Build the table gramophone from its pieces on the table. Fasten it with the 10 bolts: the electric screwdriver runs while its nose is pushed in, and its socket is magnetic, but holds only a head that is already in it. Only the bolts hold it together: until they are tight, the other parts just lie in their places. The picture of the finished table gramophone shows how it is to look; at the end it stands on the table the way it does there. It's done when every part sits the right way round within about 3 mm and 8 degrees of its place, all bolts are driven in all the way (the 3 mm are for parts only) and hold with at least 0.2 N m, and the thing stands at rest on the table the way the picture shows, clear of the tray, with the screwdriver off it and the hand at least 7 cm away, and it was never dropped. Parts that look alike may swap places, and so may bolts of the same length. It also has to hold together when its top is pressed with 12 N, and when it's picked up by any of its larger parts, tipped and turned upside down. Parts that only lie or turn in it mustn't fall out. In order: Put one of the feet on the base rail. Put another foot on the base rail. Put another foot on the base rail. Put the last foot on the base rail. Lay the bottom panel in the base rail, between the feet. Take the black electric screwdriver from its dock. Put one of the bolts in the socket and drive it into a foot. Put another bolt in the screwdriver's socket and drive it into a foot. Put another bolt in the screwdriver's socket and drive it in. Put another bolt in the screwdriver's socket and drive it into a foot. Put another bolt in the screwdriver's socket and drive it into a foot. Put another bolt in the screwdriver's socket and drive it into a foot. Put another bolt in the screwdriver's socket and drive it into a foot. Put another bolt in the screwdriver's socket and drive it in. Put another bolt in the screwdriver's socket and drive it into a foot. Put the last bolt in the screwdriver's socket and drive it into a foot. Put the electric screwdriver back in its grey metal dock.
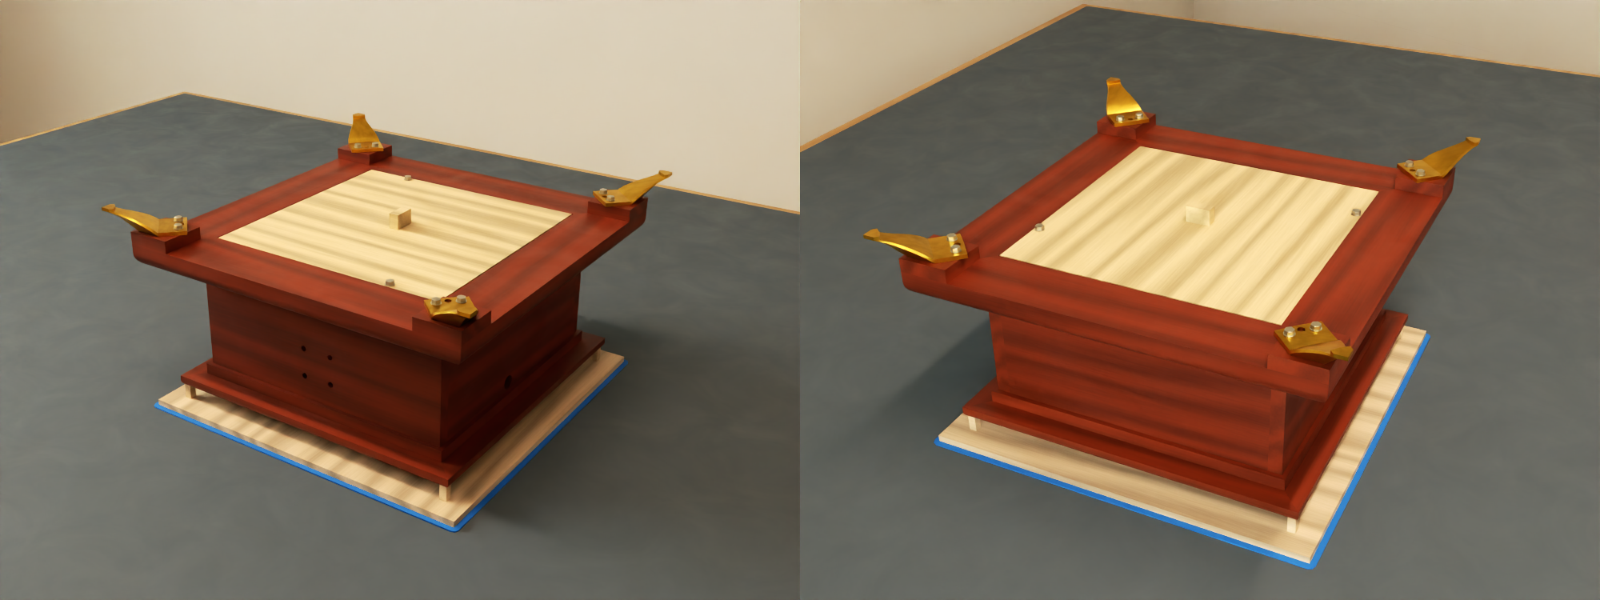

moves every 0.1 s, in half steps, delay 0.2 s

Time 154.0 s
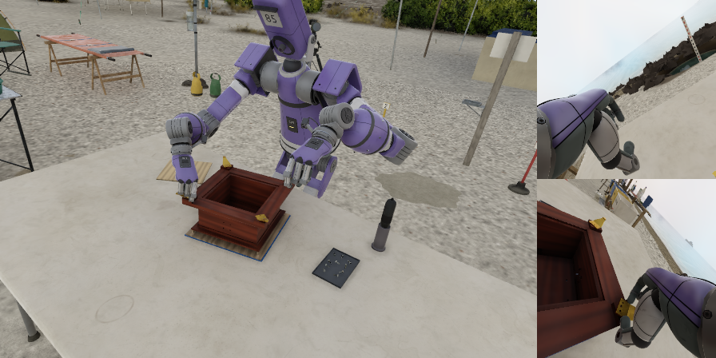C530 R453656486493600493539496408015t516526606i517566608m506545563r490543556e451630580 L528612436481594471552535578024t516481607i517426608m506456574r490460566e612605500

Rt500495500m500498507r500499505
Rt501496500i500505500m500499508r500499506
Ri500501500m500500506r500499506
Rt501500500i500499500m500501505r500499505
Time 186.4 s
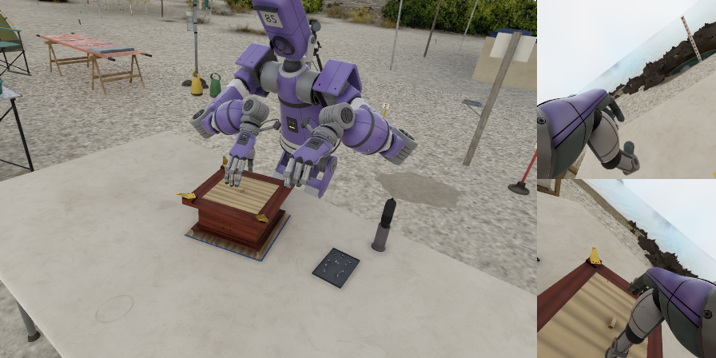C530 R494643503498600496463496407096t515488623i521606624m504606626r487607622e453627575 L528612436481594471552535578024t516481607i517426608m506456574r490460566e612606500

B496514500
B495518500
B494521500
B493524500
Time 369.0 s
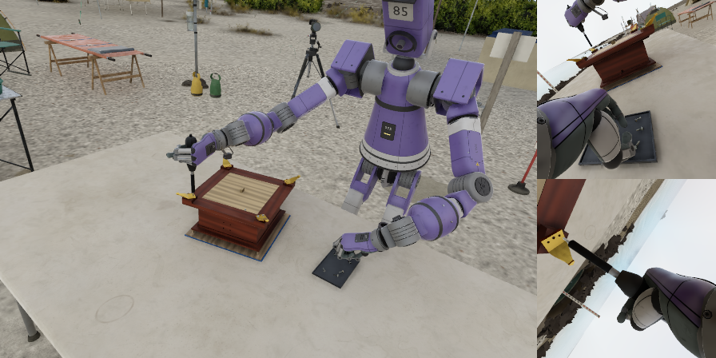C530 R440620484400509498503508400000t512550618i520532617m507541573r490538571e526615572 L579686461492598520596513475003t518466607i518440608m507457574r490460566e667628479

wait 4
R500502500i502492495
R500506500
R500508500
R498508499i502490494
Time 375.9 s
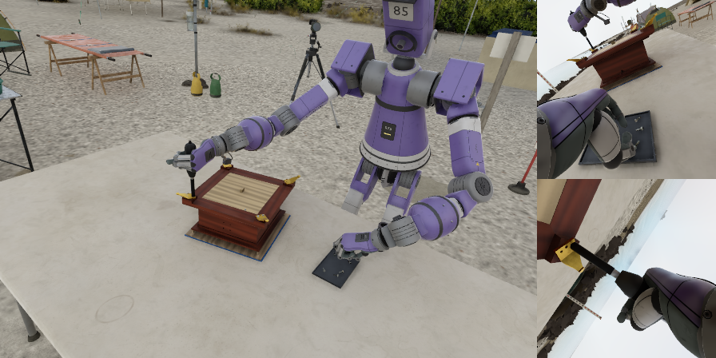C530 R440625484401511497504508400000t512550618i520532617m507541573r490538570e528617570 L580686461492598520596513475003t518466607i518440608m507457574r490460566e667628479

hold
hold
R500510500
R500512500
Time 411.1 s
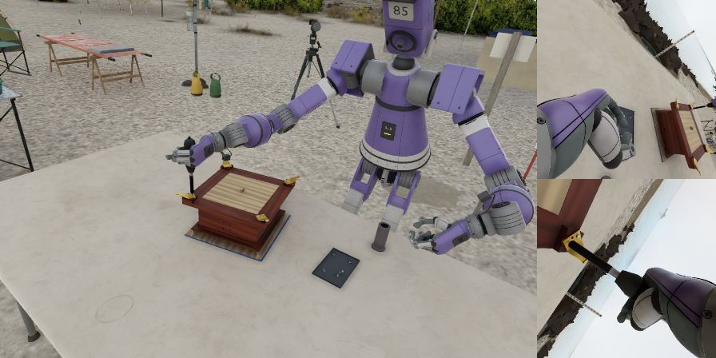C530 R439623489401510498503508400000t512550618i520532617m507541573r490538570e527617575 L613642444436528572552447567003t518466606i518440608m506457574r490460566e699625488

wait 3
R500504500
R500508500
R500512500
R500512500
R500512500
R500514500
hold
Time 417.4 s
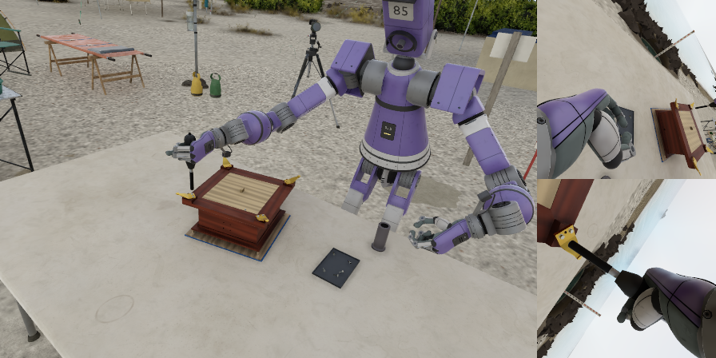C530 R439620489400509498503508400000t512550618i520532617m507541573r490538570e526616575 L613642444436528572552447567003t518466606i518440608m506457574r490460566e699625488

hold
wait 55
R500498500
R500492500 L494504506492504502500
R500486500 L486508513481508505500
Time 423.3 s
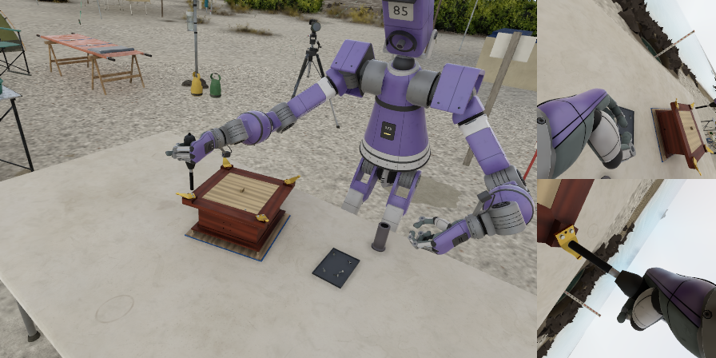C530 R439620489400509498503508400000t512550618i520532617m507541573r490538570e526616575 L613642444436528572552447567003t518466606i518440608m506457574r490460566e699625488

R500480500 L475516520466516511500
R502476501 L469522526457522515500
R502472501 L463526532452526516500
R499468502 L461526533448528519500
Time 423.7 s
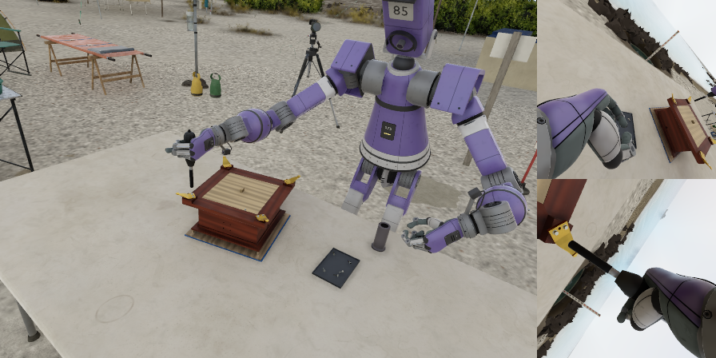C530 R439617488400509498503508400000t512550618i520532617m507541573r490538570e525615576 L609645447440538571561463570003t518466606i518440608m506457574r490460566e697627489

R500468500 L460528534446532518500
R501474498 L459528536447536516500
R500484500 L460528534451538513500
R500488500 L460530534454540513500
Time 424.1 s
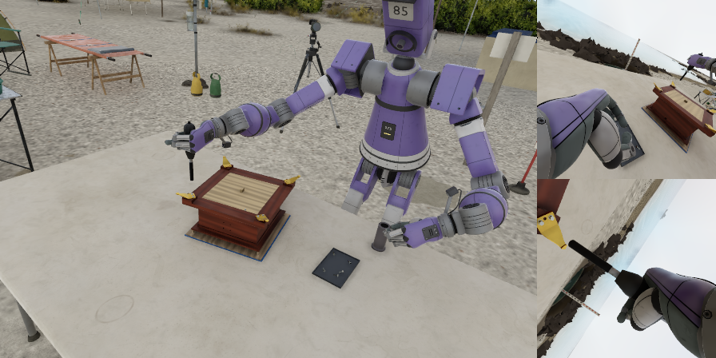C530 R439611489400509498503508400000t512550618i520532617m507541573r490538570e523612576 L601652454450558565578498562003t518466606i518440608m506457574r490460566e693633493

L460530534455542511500
R500496500 L460530534456546509500
L461530535458548508500
L461530535461550508500
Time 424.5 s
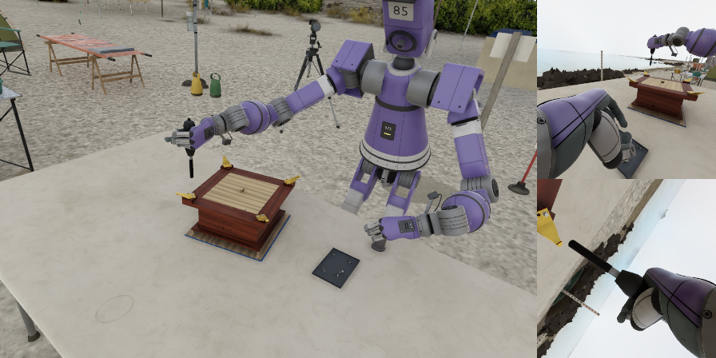C530 R439609489400510498503508400000t512550618i520532617m507541573r490538570e522611576 L592659461463575554592523531003t518466606i518440608m506457574r490460566e685636493

L459528536463552504500
L457528535464554502500
L457528535468554500500
L457528535470556497500
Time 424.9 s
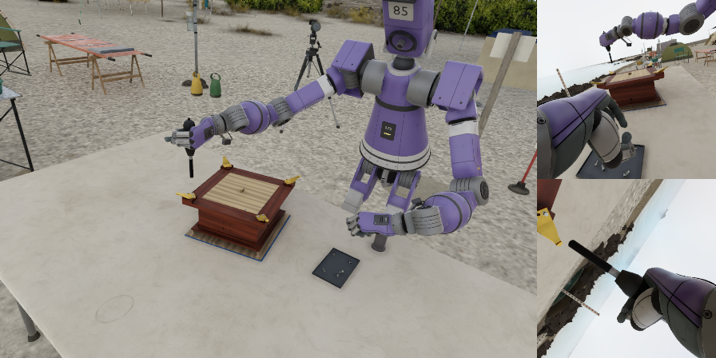C530 R439609489400510498503508400000t512550618i520532617m507541573r490538570e522611576 L584666468478588542594530486003t518466606i518440608m506457574r490460566e674636489

L458528533472556496500
L454530536475558495500
L455532539478560490500
L458532538479560488500
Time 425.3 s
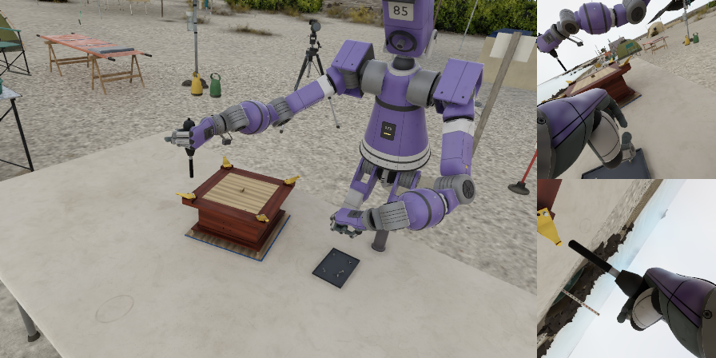C530 R439609489400510498503508400000t512550618i520532617m507541573r490538570e522611576 L575674475494596527579521443003t518466606i518440608m506457574r490460566e659632484

L460530534481554489500
L466524531485548489500
L476516521489536491500
L484510512491524495500
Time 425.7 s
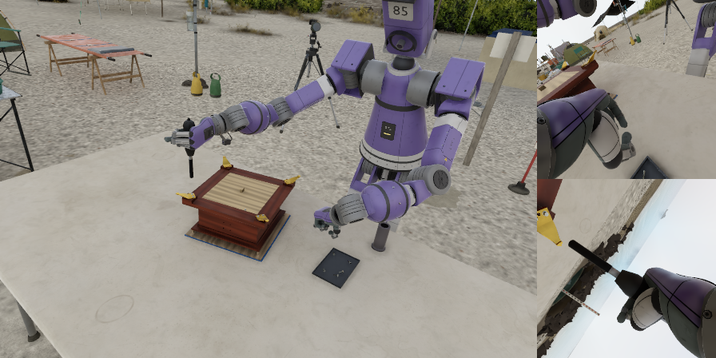C530 R439609489400510498503508400000t512550618i520532617m507541573r490538570e522611576 L566681483511599511548505413003t518466606i518440608m506457574r490460566e637625484

L493506505495512497500
L498500503
hold
hold
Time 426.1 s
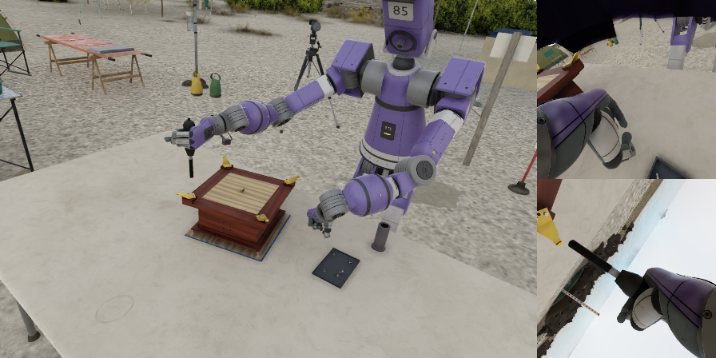C530 R439609489400510498503508400000t512550618i520532617m507541573r490538570e522611576 L563683485516599504534498406003t518466606i518440608m506457574r490460566e625620487

hold
B501501500
B505506500
B511513499
B518519498
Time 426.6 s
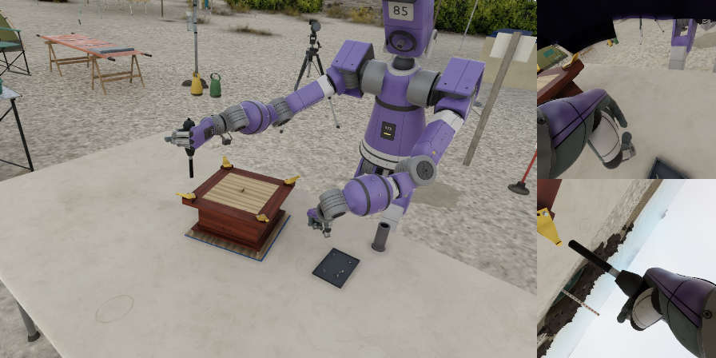C530 R439609488400510498503508400000t512550618i520532617m507541573r490538570e523611576 L563683485516599504534498406003t518466606i518440608m506457574r490460566e625620486

B524525498
B528530498
B529533497
B529533497
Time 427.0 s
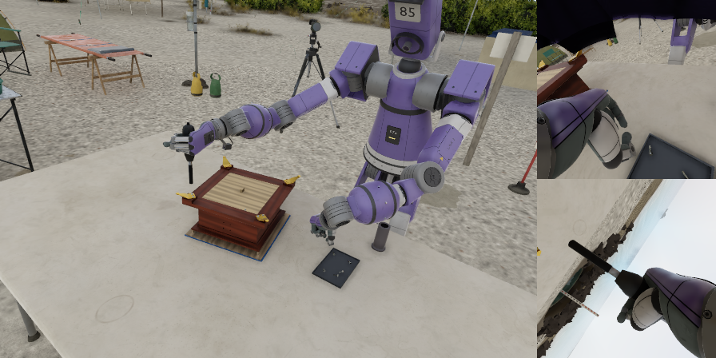C530 R440609479400509498502508400000t512550618i520532617m507541573r490538570e524611567 L565683475516599504533498406003t518466606i518440608m506457574r490460566e627620476

B528531497
B526528498
B521523498
B515517499
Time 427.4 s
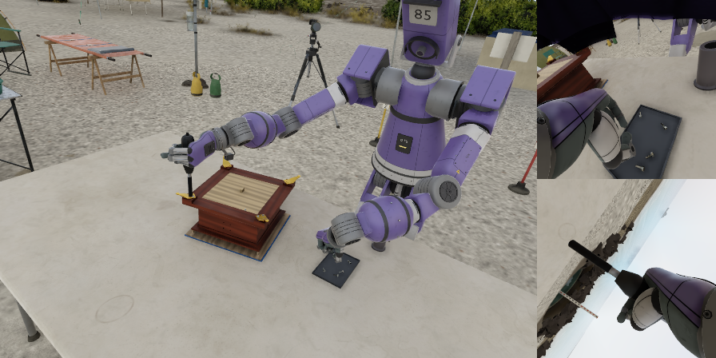C530 R443609460400509499501508400000t512550618i520532617m507541573r490538570e528611549 L568683455516599504533499405003t518466606i518440608m506457574r490460566e630620457

B509509499
hold
hold
hold
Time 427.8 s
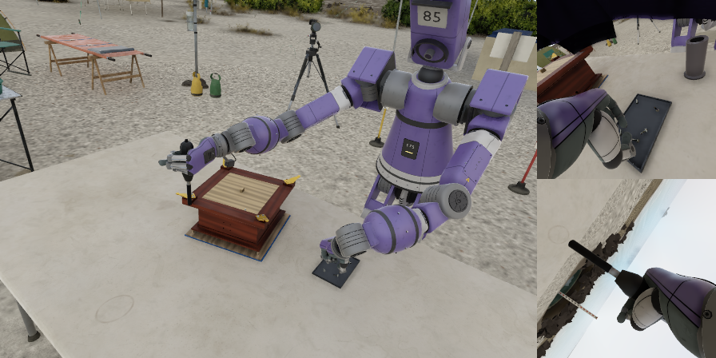C530 R445609451400509500501508400000t512550618i520532617m507541573r490538570e529611538 L569683446516599504532499405003t518466606i518440608m506457574r490460566e631620447

hold
hold
hold
hold
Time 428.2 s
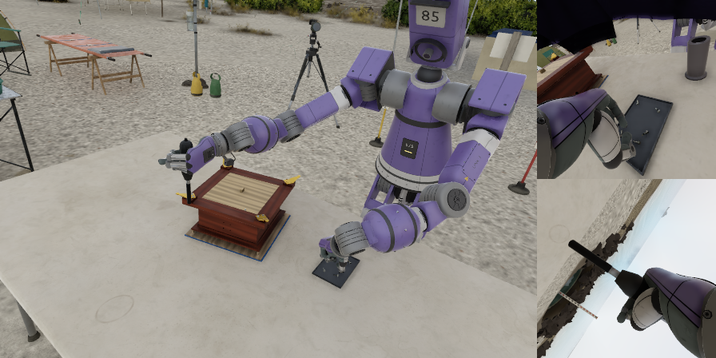C530 R444609453400509500501508400000t512550618i520532617m507541573r490538570e529611539 L569683447516599504532498405003t518466606i518440608m506457574r490460566e631620447

hold
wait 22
L503506502t500499500i500501500
L511516504t500498499i500502499m500500498r500500498
L518526508m500500497r500500497
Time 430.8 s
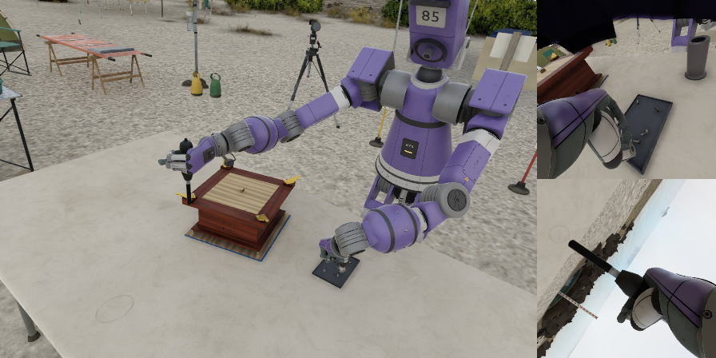C530 R444609452400510500501508400000t512550618i520532617m507541573r490538570e529611539 L569683447516599504532498405003t518466606i518440608m506457574r490460566e631620447

L522528510500502500500t500498499m500500497r500500497
L520528509i500501500m500500497r500500497
L515528506t500499500m500500497r500499498
L509526505t500501501i500499501m500500502r500500504
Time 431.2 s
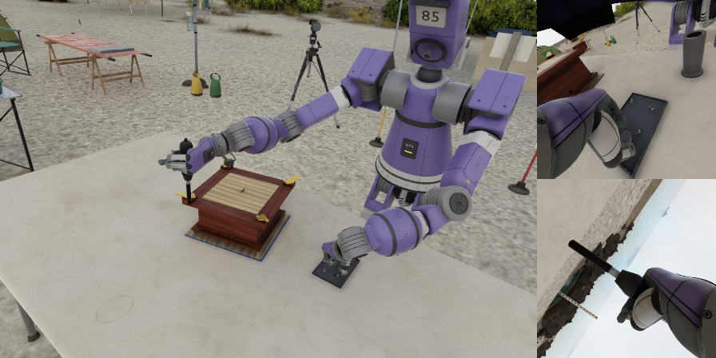C530 R444609452400510500501508400000t512550618i520532617m507541573r490538570e529611539 L572687448516599504532498405000t518464605i518442607m506456571r490460563e634623448

L503520502m500501504
L499512502m500500505
Lm500500502
Lm500499501
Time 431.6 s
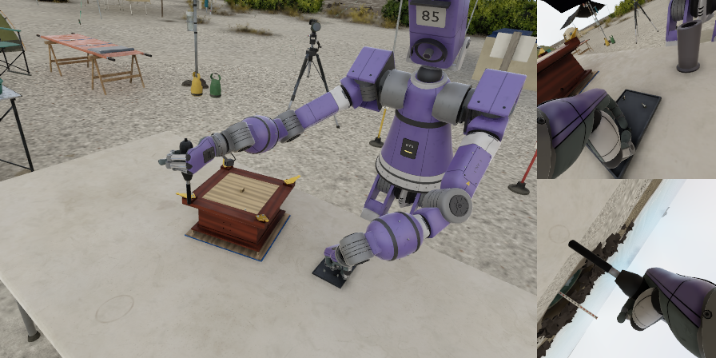C530 R444609452400510500501508400000t512550618i520532617m507541573r490538570e529611539 L574693449516599504532498405000t518464606i519442608m506457572r490460565e635625449

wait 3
Li499500501
L503502499
hold
hold
L500502500
hold
Li500499500
Lt500498500i500502500
Lt500496500i501505500
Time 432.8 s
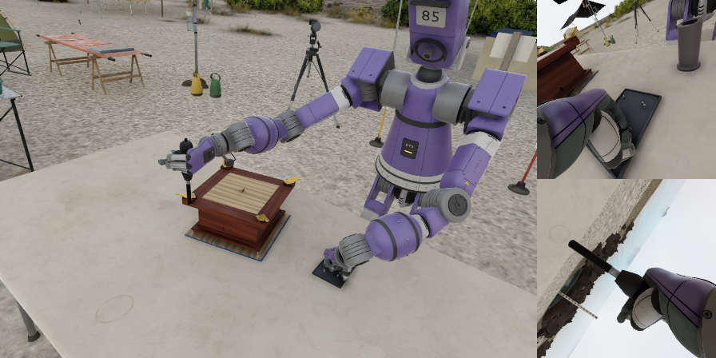C530 R444609452400510500501508400000t512550618i520532617m507541573r490538570e529611539 L574693449516599504531499405001t518465606i518442608m506456574r490460566e634625449

hold
Lt500497500i501505500
Lt500498500
Lt500500501i499500500
Lt500500499i500501499m500500499r500500499
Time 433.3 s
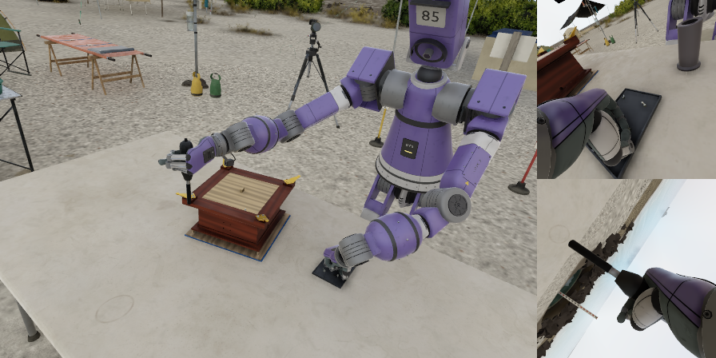C530 R444609452400510500501508400000t512550618i520532617m507541573r490538570e529611539 L574693449516599504531498405000t518461606i519446607m506456574r490460566e634625449

Lm500500497r500500497
Lt500499499i500503499
Lm500500497r500500497e497508514
Li500502500m500500497r500499498
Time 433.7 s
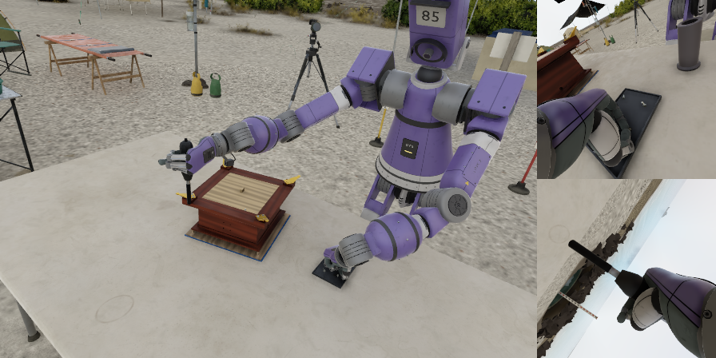C530 R444609452400510500501508400000t512550618i520532617m507541573r490538570e529611539 L574693449516599504531498405000t518461606i519447607m506456574r490460566e634625449

Lr500499498
Lm500500498
Lr500500499
hold
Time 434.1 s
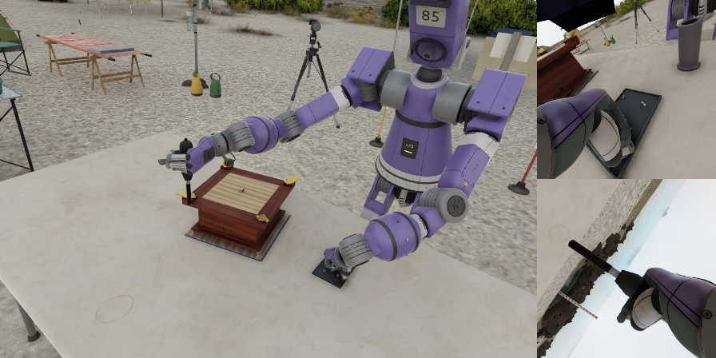C530 R444609452400509500501508400000t512550618i520532617m507541573r490538570e529611539 L574693449516599504532499405000t518461606i519448608m506456569r490459562e634626451

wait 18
Li500502499
L500500500
R509500496499498497500 L502486501502498501500
R519500490499496495500 L502468504501496503500
R533502482499494490500 L503462515502480508500
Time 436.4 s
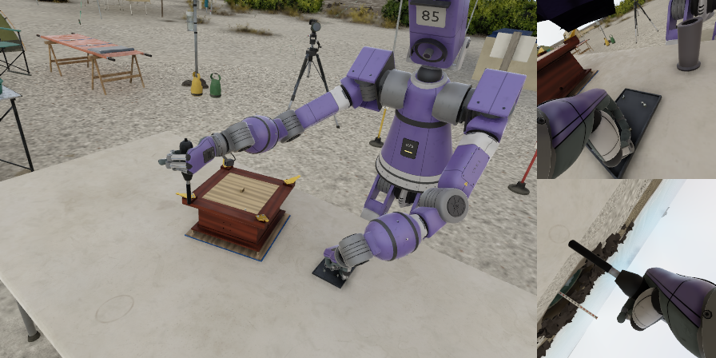C530 R444609452400510500501508400000t512550618i520532617m507541573r490538570e529611539 L574693449516599504532498405000t518461606i519448608m506456568r490459561e634626451

R544504475496492486500 L505462528508460514500
R557506468496488484500 L506464526512446519500
R565506466496488484500 L506466517514442520500t500498500
R566506469496488484500 L505468496519440515500
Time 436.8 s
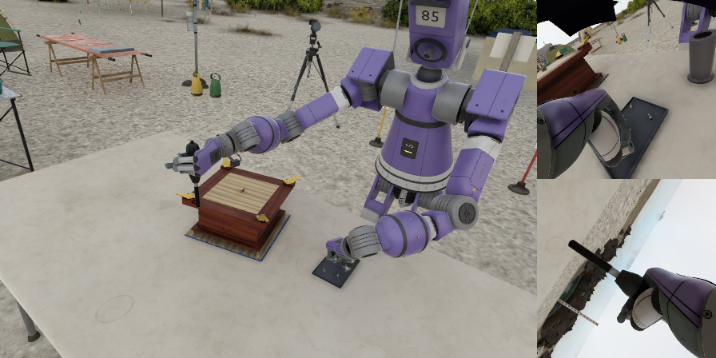C530 R451610449401515495506506400000t512550618i520532617m507541573r490538570e530612539 L574686453510599508546503411000t518461606i519448608m506456568r490459561e645632451

R566508469495486481500 L504470472524438514500
R564506468495486481500 L502472455526438515500
R566508464495486481500 L505474450529438514500
R565506463495488481500 L505474447527440513500
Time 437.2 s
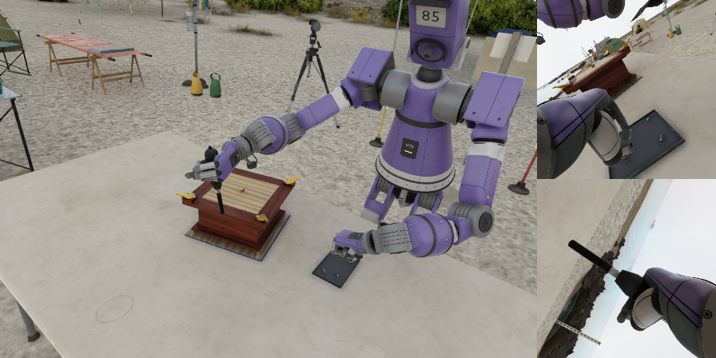C530 R465612441405526485516501401000t512550618i520532617m507541573r490538570e531614539 L574679453491597521578520441000t518461606i519448608m506456568r490459561e661640457

R562506464497488482500 L505474447525442512500
R565506463496486484500 L505474447528442511500
R566508464494486483500 L502474448533442510500
R566508464495486481500 L502474453537446507500
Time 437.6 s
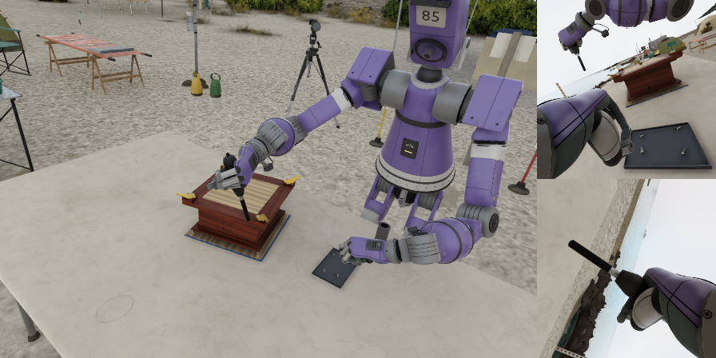C530 R479614433411538475525495403000t512550618i520532617m507541573r490538570e533615537 L575672441469590532592537486000t518461606i519448608m506456568r490459561e670644463

R564510465497486482500 L501472454541450505500
R564508465496488484500 L500468456545454505500e507504508
R564508468495488481500 L500462459548454504500
R566508469495486481500 L502458460550458501500
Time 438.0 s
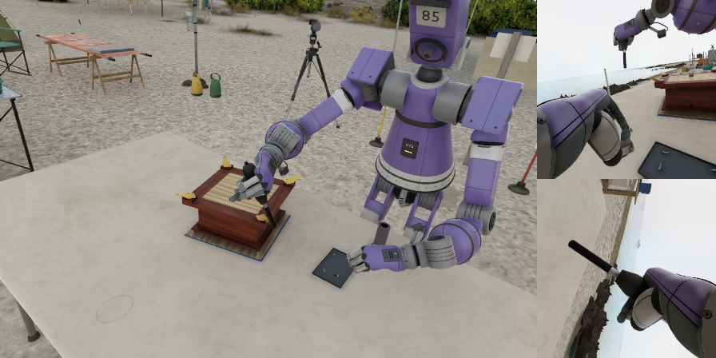C530 R494616425419547464534488407000t512550618i520532617m507541573r490538570e535617533 L574666431450577539586538534000t518461606i519448608m506456568r490459561e672646469

R563506469496486484500 L500458463554462498500e501496489
R564508465497486482500 L499458462556464499500
R564508461495486481500 L501460462556466499500
R563508462494488483500 L496460468552470498500e483494486
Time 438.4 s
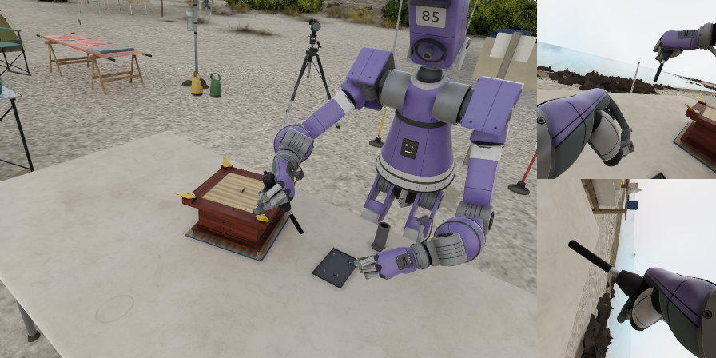C530 R509619417430555455541479411000t512550618i520532617m507541573r490538570e538619529 L574656422435560547568518571000t518461606i519448608m506456568r490459561e673646469

R563510467496488484500 L487460474545474498500e492490474
R554508471497488485500 L477466484531482499500
R542506475498490487500 L468474496516490500500
R531502483498492492500 L467478502507496500500e476494489
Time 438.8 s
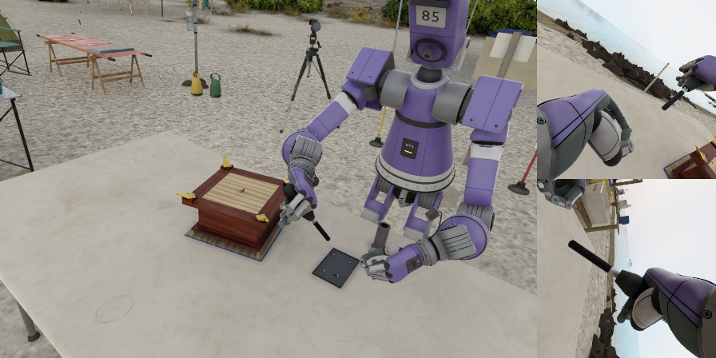C530 R523621409442561446546470416000t512550618i520532617m507541573r490538570e542621524 L573647415424541551550487585000t518461606i519448608m506456568r490459561e670645465

R523502488500494493500 L473482503503498499500e489490482
R516500493 L486488501
L496496500
hold
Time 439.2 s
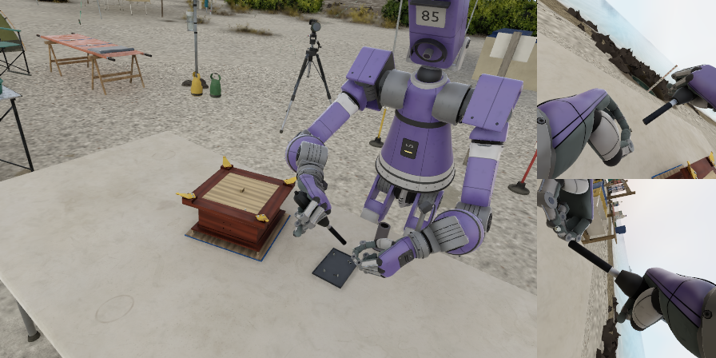C530 R530622405449564442549466419000t512550618i520532617m507541573r490538570e544621521 L566642415422537551546480586000t518461606i519448608m506456568r490459561e666643462

hold
hold
hold
hold
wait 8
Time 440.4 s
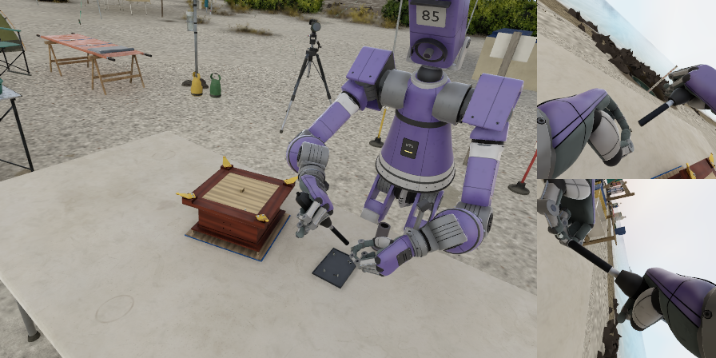C530 R532623404450565442549466420000t512550618i520533617m507541573r490538570e544621521 L565641415422537550546480586000t518461606i519448608m506456568r490459561e666643462

hold
hold
hold
hold
hold
Ri502492495
hold
Ri502491494
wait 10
L500498500496496500500
L499496502491490500500
L496494502487486499500e508508514
L497494501484486500500e517506507
L497494501484486500500e514504508
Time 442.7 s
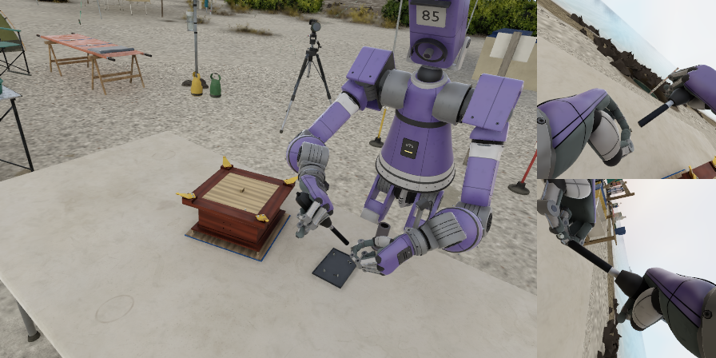C530 R532623404450565442549466420000t512550618i520532617m507541573r490538570e544621521 L565641415421538548544482588000t518461606i519448608m506456568r490459561e666644463

L499494502488488500500
L499496502491492500500e505502507
L500498500496494500500i501503498
L500498500
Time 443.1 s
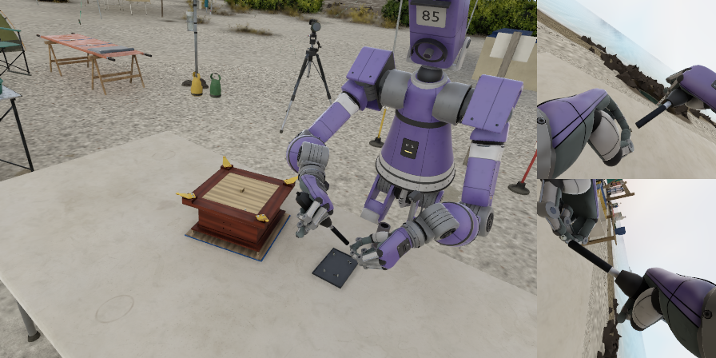C530 R532622404450564442549466420000t512550618i520532617m507541573r490538570e544621521 L564639414416543534534492594000t518461606i519448608m506456568r490459561e668645465

L499500502500500500500
hold
hold
hold
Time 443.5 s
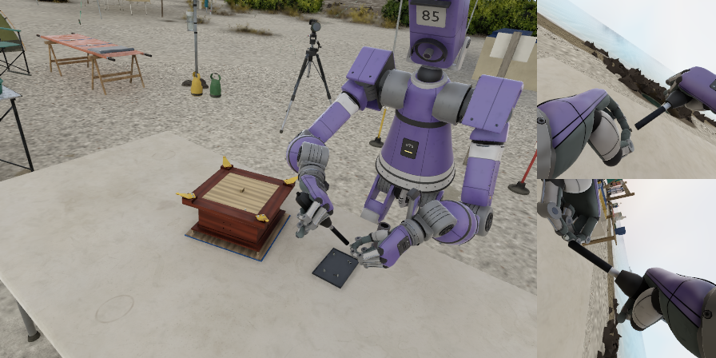C530 R532623404450565442549466420000t512550618i520532617m507541573r490538570e544621521 L564639414415544530531494595000t518461606i520449608m506456568r490459561e668645466

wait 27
L499498502502502501500
L496498502503504499500
L495496501504504500500
L493494500504504500500
L494494499504504500500
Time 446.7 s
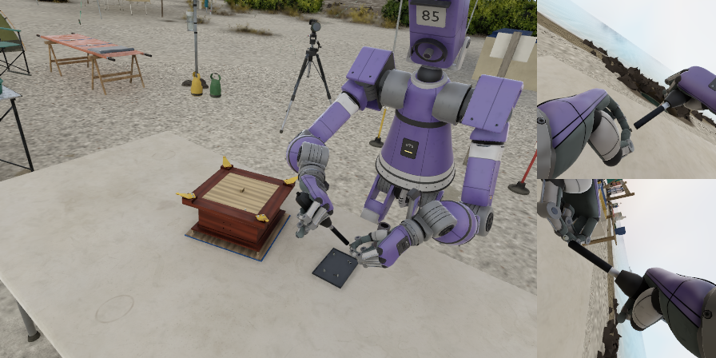C530 R532623404450565442549466420000t512550618i520532617m507541573r490538570e544621521 L564639415416544532533493594000t518461606i520449608m506456568r490459561e668645465

L496496500
hold
L498498499
L498498499
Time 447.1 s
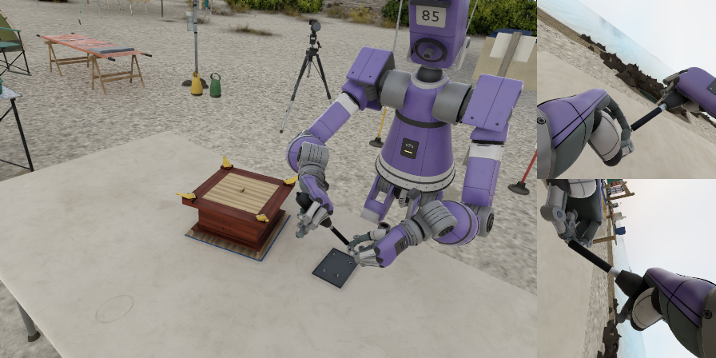C530 R531623404450565442549466420000t512550618i520532617m507541573r490538570e544621521 L563638415417542536535491593000t518461606i520449608m506456568r490459561e667644463

hold
hold
L500498500
L498500499
